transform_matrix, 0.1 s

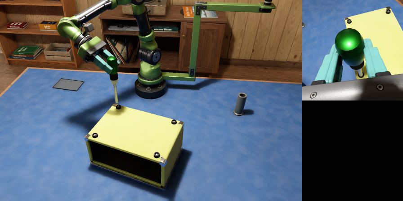R 345 -89 340, 29 79 -53, 94 -34 0, 37. Camera 1140 166 814, -78 -11 -61, -13 99 -1
matrix: 0.182 0.939 0.293 0.345 0.502 -0.345 0.793 -0.089 0.846 0.003 -0.534 0.340; gripper: 0.037

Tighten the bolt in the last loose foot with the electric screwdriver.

matrix: 0.181 0.939 0.292 0.346 0.500 -0.344 0.795 -0.086 0.847 0.002 -0.532 0.341; gripper: 0.000
